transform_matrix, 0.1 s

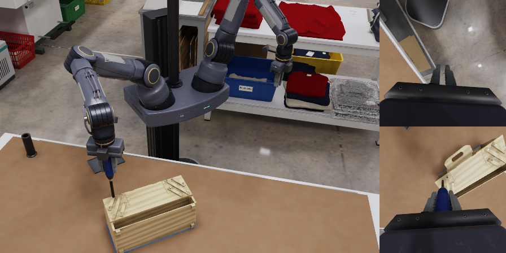R 445 -535 301, -1 0 -100, 62 78 0, 30. L 345 329 313, 0 -1 -100, -26 97 -1, 11. Base. Camera 1339 -799 1186, -66 43 -62, 54 84 2
right matrix: -0.785 0.620 -0.008 0.445 0.620 0.785 0.000 -0.535 0.006 -0.005 -1.000 0.301; gripper: 0.030
left matrix: -0.965 -0.261 -0.004 0.345 -0.261 0.965 -0.011 0.329 0.007 -0.009 -1.000 0.313; gripper: 0.011
base: 0.000 0.000 0.000

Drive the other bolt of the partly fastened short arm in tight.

right matrix: -0.785 0.619 -0.002 0.444 0.619 0.785 0.006 -0.534 0.005 0.003 -1.000 0.297; gripper: 0.000
left matrix: -0.965 -0.261 -0.004 0.345 -0.261 0.965 -0.011 0.330 0.007 -0.009 -1.000 0.313
